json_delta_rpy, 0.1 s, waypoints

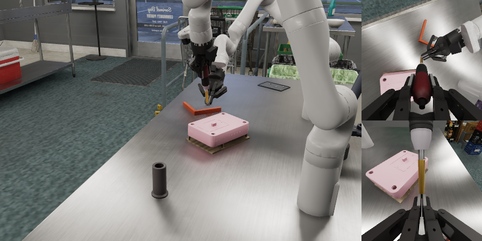R 477 -136 98, 1 83 -56, 100 0 1, 2. L 474 -37 246, 2 -45 -89, -50 -77 38, 29. Camera 152 1186 579, 29 -87 -39, -95 -32 0

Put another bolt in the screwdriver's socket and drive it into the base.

{"right": {"position": {"x": 0.0, "y": 0.0, "z": 0.9}, "rotation": {"roll": 0.2, "pitch": -0.2, "yaw": 0.2}, "grip": 0.00}, "left": {"position": {"x": 0.9, "y": 0.3, "z": 0.3}, "rotation": {"roll": 0.0, "pitch": 0.2, "yaw": 0.3}, "grip": 0.00}}
